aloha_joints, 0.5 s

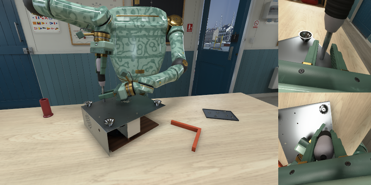R joints 112 46 -111 127 -126 100 -78, 396 -211 255, 11 -15 -98, -79 -61 0, 31. L joints 45 0 -66 66 123 -52 112, 393 -212 139, -19 -95 -25, -98 20 0, 28. Torso joints 355. Base. Camera 981 -120 364, -93 13 -35, 14 99 -1
[0.781, 0.000, -1.148, 1.155, 2.147, -0.913, 1.950, 0.25, 1.949, 0.807, -1.935, 2.219, -2.200, 1.749, -1.362, 0.28, 0.355, 0.000, 0.000, 0.000]

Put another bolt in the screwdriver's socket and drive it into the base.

[0.781, 0.000, -1.147, 1.154, 2.147, -0.913, 1.949, 0.25, 1.951, 0.806, -1.936, 2.220, -2.205, 1.750, -1.360, 0.19, 0.355, 0.000, 0.000, 0.000]
